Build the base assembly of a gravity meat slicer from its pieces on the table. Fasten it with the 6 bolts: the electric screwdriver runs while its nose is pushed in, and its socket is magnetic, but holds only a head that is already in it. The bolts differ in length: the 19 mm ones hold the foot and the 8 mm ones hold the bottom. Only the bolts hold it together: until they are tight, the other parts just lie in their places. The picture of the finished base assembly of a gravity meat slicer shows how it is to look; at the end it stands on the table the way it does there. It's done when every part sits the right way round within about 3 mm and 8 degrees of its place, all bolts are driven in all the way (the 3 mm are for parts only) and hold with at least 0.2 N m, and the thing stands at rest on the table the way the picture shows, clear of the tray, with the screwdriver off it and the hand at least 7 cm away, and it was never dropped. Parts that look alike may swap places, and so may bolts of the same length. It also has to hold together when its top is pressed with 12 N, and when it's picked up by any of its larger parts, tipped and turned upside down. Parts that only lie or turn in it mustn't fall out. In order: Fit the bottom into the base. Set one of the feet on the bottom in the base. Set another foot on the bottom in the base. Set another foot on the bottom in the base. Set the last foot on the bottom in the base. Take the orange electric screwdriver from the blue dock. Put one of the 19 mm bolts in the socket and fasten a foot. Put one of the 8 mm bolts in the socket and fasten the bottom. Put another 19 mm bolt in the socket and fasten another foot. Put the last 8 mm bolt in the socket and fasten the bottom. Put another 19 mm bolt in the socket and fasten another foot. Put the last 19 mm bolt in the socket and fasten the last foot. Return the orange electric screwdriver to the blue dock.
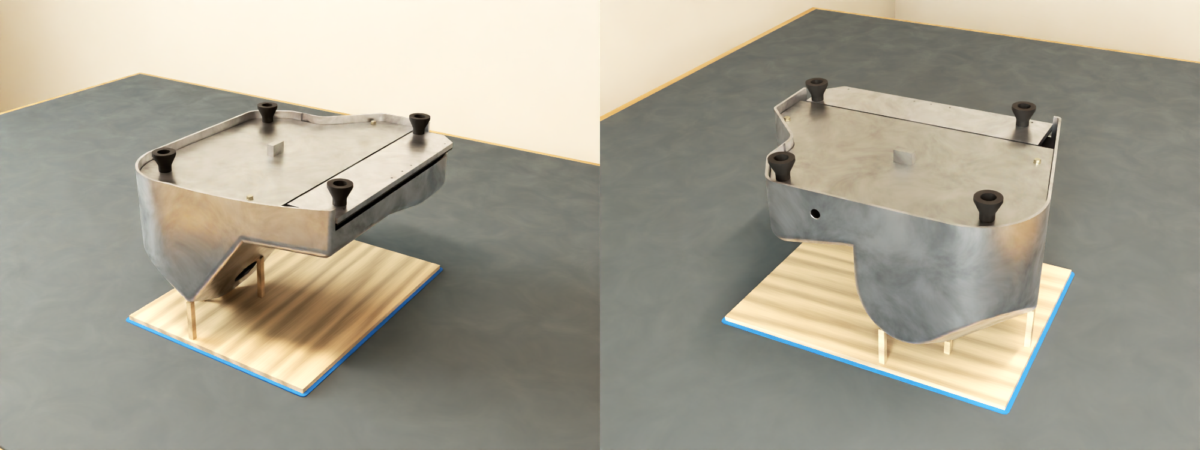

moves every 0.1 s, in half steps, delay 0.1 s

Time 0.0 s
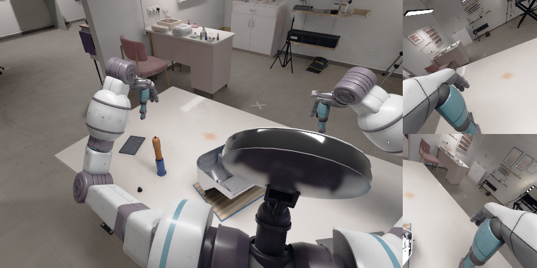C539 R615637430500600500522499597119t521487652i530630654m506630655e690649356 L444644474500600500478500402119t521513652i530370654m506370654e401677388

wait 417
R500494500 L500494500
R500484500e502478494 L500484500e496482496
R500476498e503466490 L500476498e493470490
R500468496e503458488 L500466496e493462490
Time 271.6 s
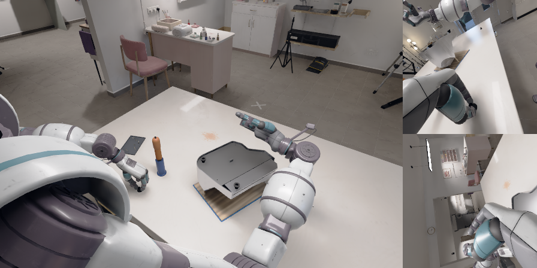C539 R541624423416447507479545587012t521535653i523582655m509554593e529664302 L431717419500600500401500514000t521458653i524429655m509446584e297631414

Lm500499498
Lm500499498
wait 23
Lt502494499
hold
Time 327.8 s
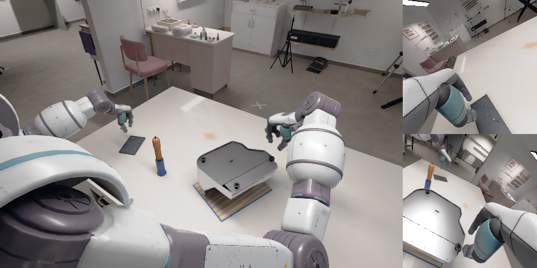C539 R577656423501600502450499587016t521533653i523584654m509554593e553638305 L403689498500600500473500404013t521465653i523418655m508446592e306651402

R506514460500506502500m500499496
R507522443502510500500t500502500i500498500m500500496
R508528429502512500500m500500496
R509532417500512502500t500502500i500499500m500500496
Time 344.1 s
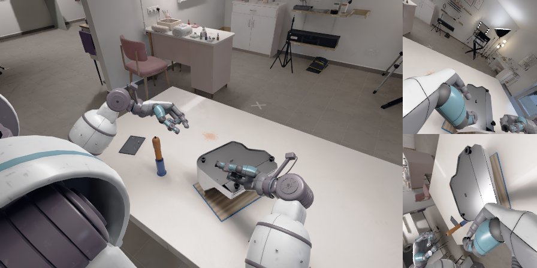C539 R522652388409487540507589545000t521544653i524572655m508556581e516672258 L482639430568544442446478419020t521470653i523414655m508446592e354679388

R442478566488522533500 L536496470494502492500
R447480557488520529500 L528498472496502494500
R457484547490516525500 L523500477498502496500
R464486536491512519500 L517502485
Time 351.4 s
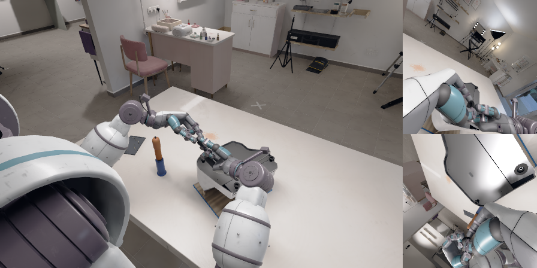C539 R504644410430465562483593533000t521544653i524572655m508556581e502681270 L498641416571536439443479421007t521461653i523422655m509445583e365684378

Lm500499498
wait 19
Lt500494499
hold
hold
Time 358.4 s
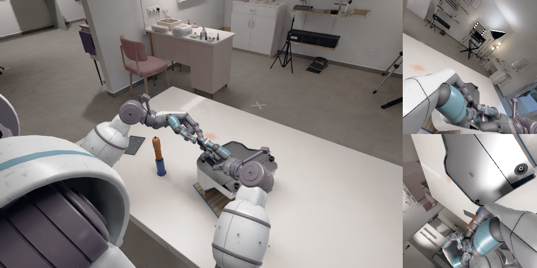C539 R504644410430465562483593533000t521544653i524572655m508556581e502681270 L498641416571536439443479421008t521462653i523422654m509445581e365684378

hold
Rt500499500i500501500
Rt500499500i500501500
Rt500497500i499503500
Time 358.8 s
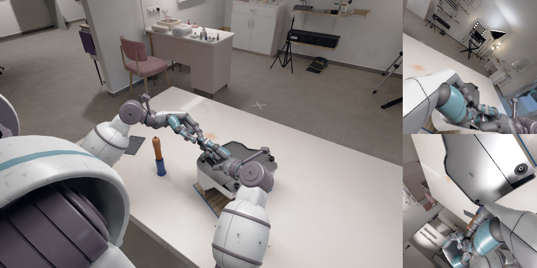C539 R504644410430465562483593533002t521542653i524574655m508556581e502681270 L498641416571536439443479421008t521461653i523422654m509445581e365684378

Rt500493500i499506500m500500502
Rt500493500i499507500
Rm500497506
Rm500499505
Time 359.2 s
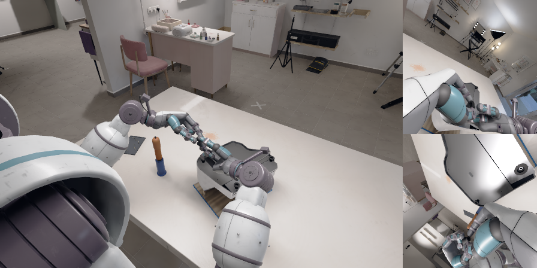C539 R504644410430465562483593533008t521538653i523578655m508556582e502681270 L498641416571536439443479421007t521461653i523422654m509445581e365684378

Rm500500503
R502500500m500500503
R510504493m500500503
R517510485e497500490
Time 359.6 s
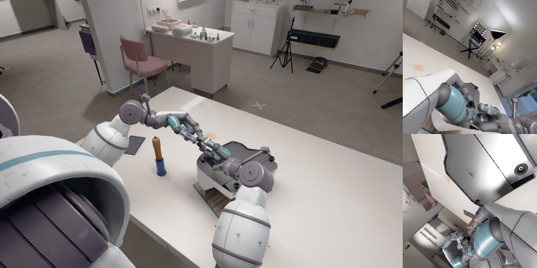C539 R504644410430465562483593533013t521535653i523582655m509554587e502681270 L498641416571536439443479421007t521461653i523422655m509445581e365684378

R527516476m500500503
R532516472m500500503 L502500500500500502500
R527512478 L506502504502500504500
R515508487m500501502 L513504509506500508500
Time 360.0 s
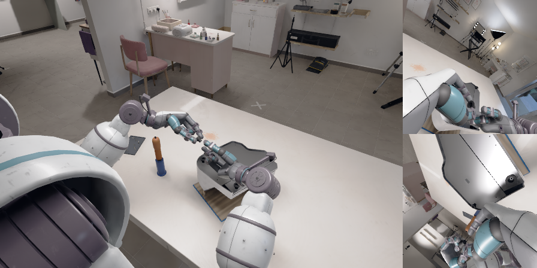C539 R509646405430465562483593533013t521535653i523582655m509554591e502680267 L498641416570537439443479421007t521461653i523422655m509445581e365684378

R511508491 L523508519511498513500
R513506491 L534510524515496517500
R513506491 L544514531521496523500
R509506491 L552518537526496528500
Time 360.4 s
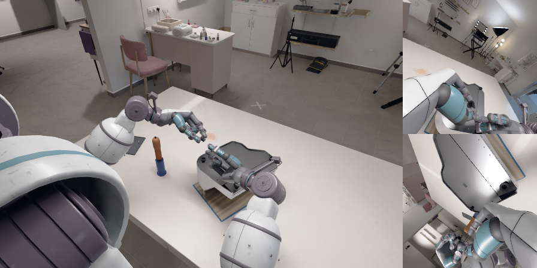C539 R512648403430465562483593533013t521535653i523582655m509554593e503680264 L502643419568547443446480419007t521461653i523422655m509445581e370682385

R506504496 L561518542530496534500
L565520544532496538500
L567522546535494540500
L569524544535494540500
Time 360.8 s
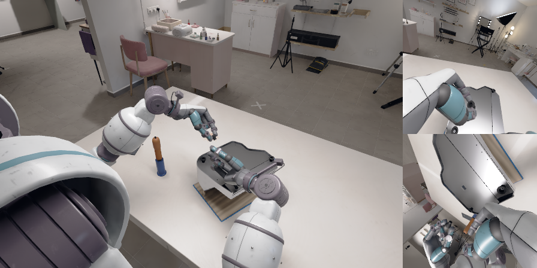C539 R514649402430465562483593533013t521535653i523582655m509554593e503680264 L514648429554572457452485414007t522461653i523422655m509445581e383674400

L569526542534494538500e569430582
L569532542534494538500e565422582
L563538542532494536500i501505499e563418574
L560540538530496532500e565428552
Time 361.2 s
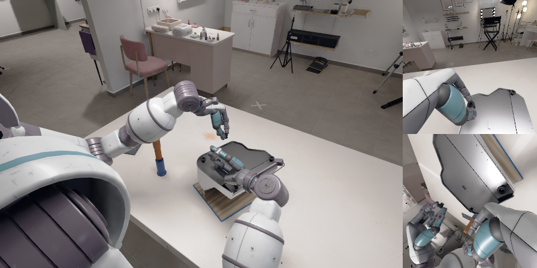C539 R514649402430465562483593533013t521535653i523582655m509554593e503680264 L528655439531593480459494409007t522461653i523422655m509445581e399660417

L550542535526496528500
L540546524521498523500
L529542516517498517500
L519538513511498511500
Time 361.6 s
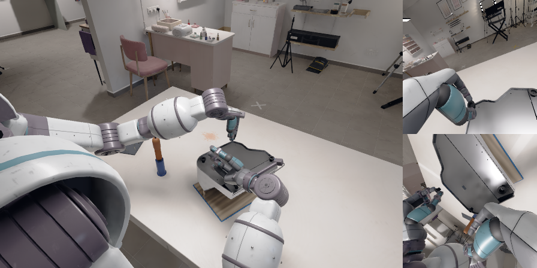C539 R514649402430465562483593533013t521535653i523582655m509554593e503680264 L538665448510600498462502408007t522461653i524422655m509445581e412648423

L510532507
L504526502502500502500
L500518500502500500500
L500512500
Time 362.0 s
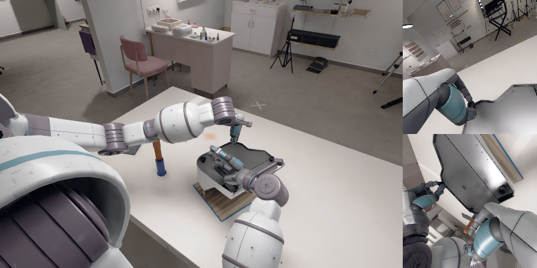C539 R514649402429465562483593533013t521535653i523582655m509554593e503680264 L541672450504600503462505408007t522461653i524422655m509445581e416648422

L500508500
hold
hold
hold
hold
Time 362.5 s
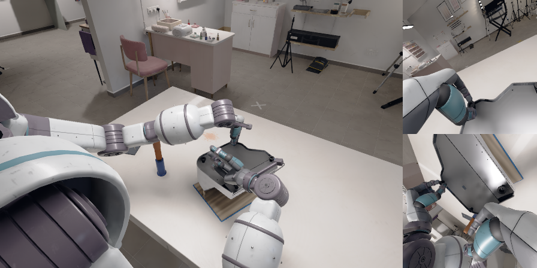C539 R514649402429465562483593533013t521535653i523582655m509554593e503680264 L541674450504600504462505408007t522461653i524422655m509445581e416649421

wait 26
L500502500
L500506500e496498504
L500510500
L500510502
hold
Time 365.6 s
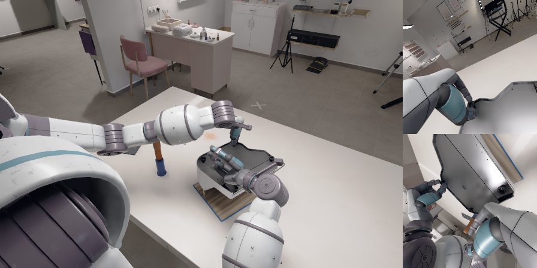C539 R514649402430465562483593533013t521535653i523582655m509554593e503680264 L541675450504600504462505408007t522461653i524422655m509445581e415649422

L502502500
hold
L500502500
hold
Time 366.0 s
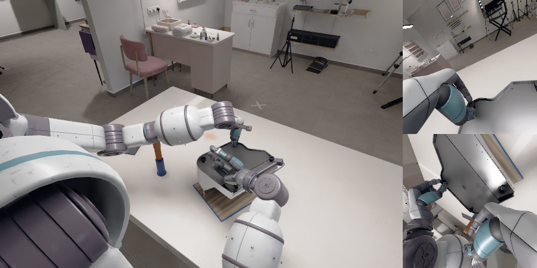C539 R514649402429465562483593533013t521535653i523582655m509554593e503680264 L541676450504600504462505408007t522461653i524422655m509445581e415649422

hold
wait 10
Lt501494499
hold
hold
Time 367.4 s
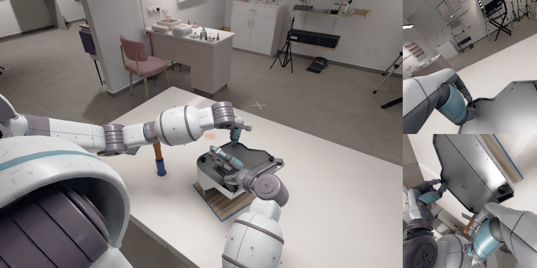C539 R513649402429465562483593533013t521535653i523582655m509554593e503680264 L541676450504600504462505408007t522461653i524422655m509445581e415649422

Lt501495499i500504499
Lt500498500i500502500
Lt500501500i500499500
hold
Lt500501500i500499500
Lt500501500i500499500
Lt500503500i500497500
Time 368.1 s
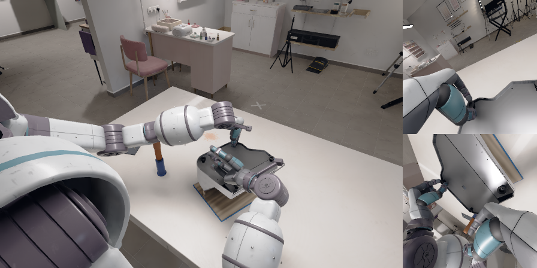C539 R514649402430465562483593533013t521535653i523582655m509554593e503680264 L541676450504600504462505408009t521462654i524420655m509445581e415649422

Lt500507500i499495500m500501503
Lt500505500i499497500m500501507
Lm500501509
Lm500500504
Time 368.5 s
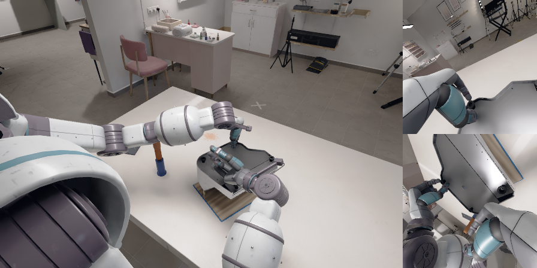C539 R514649402429465562483593533013t521535653i523582655m509554593e503680264 L541676450504600504462505408016t521468654i523416655m509446584e415649422

Lm499500503
Lm499500503
L500496500
L500490500m500500503
L500480500
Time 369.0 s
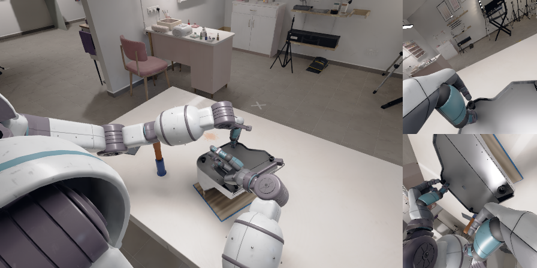C539 R514649402429465562483593533013t521535653i523582655m509554593e503680264 L541675450504600504462505408016t521468654i523416655m508446591e415649422

L500472500
L500458500
L500446500
L500440500e511476515
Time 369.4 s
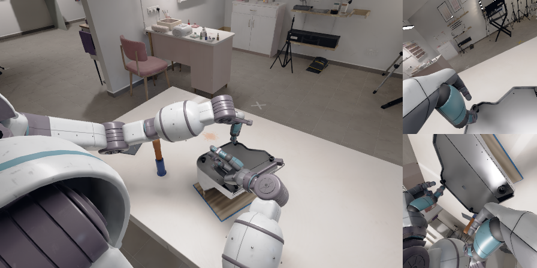C539 R514649402429465562483593533013t521535653i523582655m509554593e503680264 L541668450504600504462505408016t521468654i523416655m508446593e416647423

L500444498
L500456500
L500472500
L500486500
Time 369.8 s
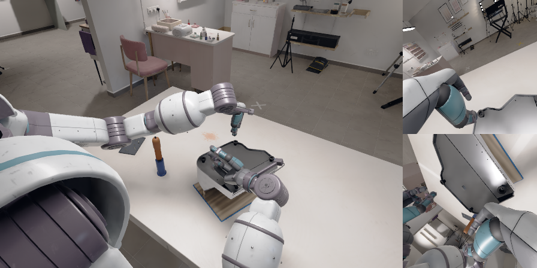C539 R513649402430465562483593533013t521535653i523582655m509554593e503680264 L541657450504600504462505408016t521468654i523416655m508446593e419643425

hold
hold
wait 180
R500496500
R500488500
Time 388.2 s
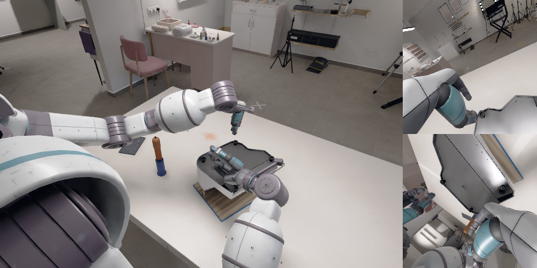C539 R514649402430465562483593533013t521535653i523582655m509554593e503680264 L541656450504600504462505408016t521468654i523416655m508446593e419642425

R500478500
R500472500
R500474500
R500478500
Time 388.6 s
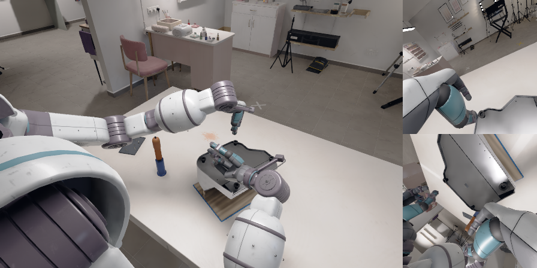C539 R513644402430465562483593533013t521535653i523582655m509554593e505679264 L541656450504600504462505408016t521468654i523416655m508446593e419642425

R500484500
R500492500
hold
hold
